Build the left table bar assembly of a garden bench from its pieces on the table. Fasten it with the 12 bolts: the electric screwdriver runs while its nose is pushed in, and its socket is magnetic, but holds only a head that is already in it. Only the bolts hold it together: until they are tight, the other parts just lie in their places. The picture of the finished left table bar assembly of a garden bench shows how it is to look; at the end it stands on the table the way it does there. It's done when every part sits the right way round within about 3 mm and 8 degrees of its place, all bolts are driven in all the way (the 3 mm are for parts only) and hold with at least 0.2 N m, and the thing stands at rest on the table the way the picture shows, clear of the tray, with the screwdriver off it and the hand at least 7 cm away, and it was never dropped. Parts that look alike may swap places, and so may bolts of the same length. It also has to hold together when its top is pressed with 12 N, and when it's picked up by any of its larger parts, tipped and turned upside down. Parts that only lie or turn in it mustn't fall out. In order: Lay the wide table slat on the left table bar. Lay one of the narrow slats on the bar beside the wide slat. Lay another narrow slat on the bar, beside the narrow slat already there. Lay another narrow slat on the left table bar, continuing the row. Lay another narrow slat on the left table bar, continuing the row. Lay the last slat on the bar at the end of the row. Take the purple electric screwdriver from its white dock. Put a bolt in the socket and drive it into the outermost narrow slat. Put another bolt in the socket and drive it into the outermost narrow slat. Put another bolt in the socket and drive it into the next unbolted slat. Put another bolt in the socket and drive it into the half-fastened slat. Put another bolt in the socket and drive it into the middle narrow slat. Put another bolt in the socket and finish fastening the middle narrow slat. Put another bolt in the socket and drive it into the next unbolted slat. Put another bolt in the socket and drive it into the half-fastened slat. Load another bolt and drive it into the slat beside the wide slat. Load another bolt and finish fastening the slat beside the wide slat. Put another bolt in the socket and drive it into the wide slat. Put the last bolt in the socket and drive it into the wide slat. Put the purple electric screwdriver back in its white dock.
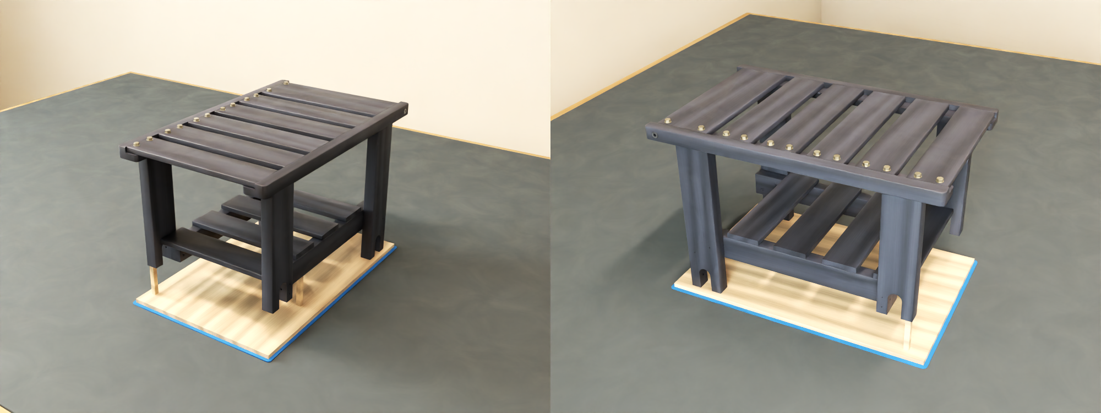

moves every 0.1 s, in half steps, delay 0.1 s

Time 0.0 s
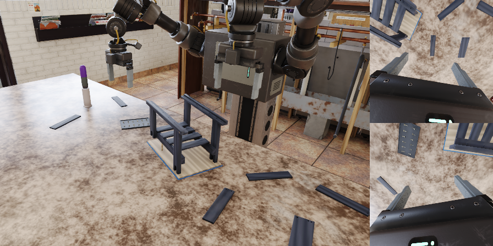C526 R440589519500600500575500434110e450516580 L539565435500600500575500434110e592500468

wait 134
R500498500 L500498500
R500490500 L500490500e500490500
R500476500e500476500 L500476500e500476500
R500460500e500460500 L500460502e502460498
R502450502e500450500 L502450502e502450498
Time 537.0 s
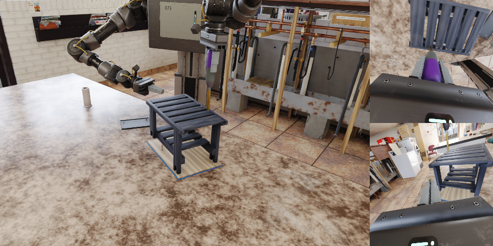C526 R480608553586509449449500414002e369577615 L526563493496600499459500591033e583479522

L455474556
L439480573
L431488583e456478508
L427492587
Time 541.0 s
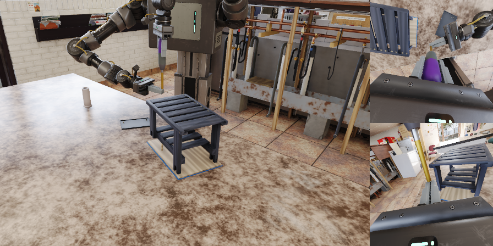C526 R480608554586509450449500414001e369577615 L479567554496600499459499591033e534473530

hold
hold
hold
hold
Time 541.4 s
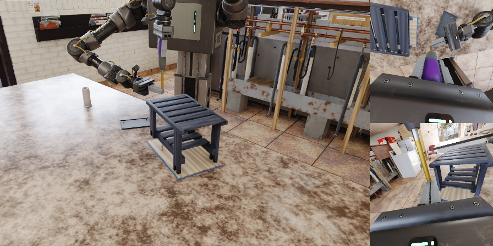C526 R480608554586509450449500414001e369577615 L479567554496600499459499591033e534473530

hold
hold
L500498502
L500494502
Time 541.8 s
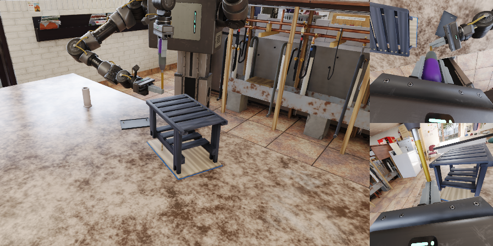C526 R480608554586509450449500414001e369577615 L479567554496600499459499591033e534473530

L500492500
L500492496
L500494494
hold
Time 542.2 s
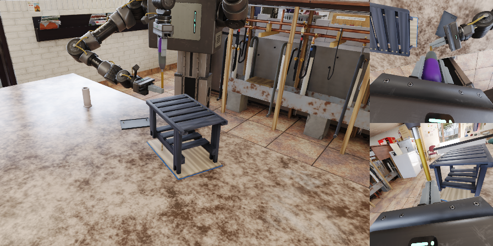C526 R480608554586509450449500414001e369577615 L479566554496600499459500591033e534473530

hold
L502500502
hold
hold
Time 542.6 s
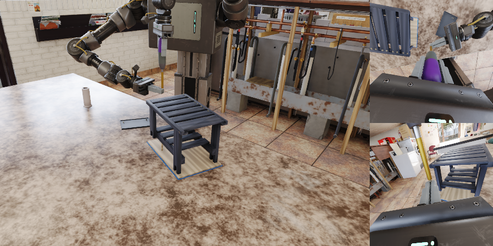C526 R480608554586509450449500414002e369577615 L479566554496600499459500591033e535473530

L500498500
L500500500
L500502500
L500504500
L500506500
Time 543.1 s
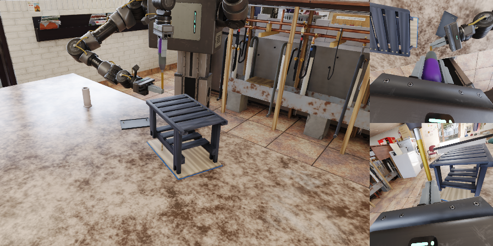C526 R480608554586509450449500414002e369577615 L479567554496600499459499591033e534474530

L502508500
L502508500
L502510500
L500508500
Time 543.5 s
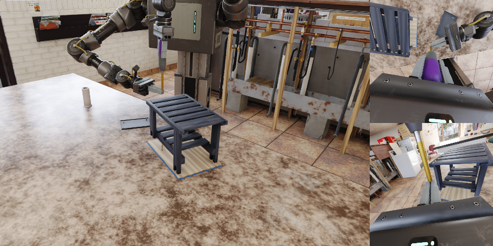C526 R480609554586510450449500414002e369577615 L479568554496600499459499591033e534474529

hold
hold
L502500500
L502498500
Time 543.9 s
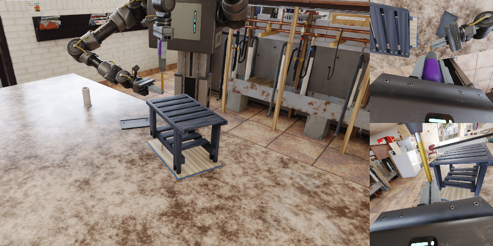C526 R480609554586510450449500414002e369577615 L479568554496600499459499591033e534475529

L502496500
L500496500
L500498500
hold
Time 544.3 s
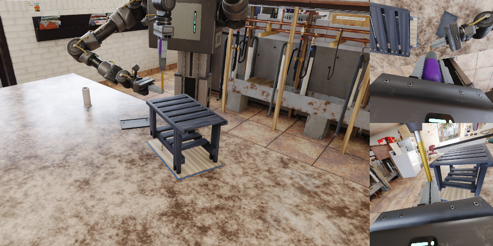C526 R480608554586509450449500414001e369577615 L479568553496600499459499591033e534474529

hold
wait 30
R500498500500500500514
R500498500500500500512
hold
